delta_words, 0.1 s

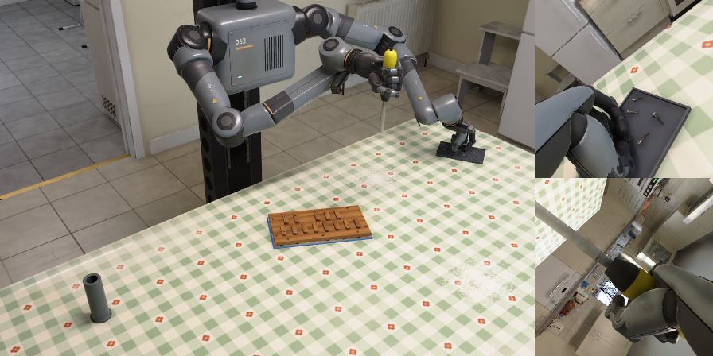R 305 567 1262, 17 4 -98, 98 3 17, 0, tips 38 58 105, 24 37 71, 6 36 70, -12 32 64. L 627 948 1592, 0 100 0, -76 0 -65, 0, tips 17 -35 107, 25 -58 109, 6 -44 75, -13 -40 67. Base. Camera 950, -1 55 84, 100 2 0

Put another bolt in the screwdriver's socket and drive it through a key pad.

R right 1 tipaway 0t499504498i500508486m501510487r500512490 L down 3 tipaway 0 open 1t501494497i500505497m500500497r500500497 B500500500
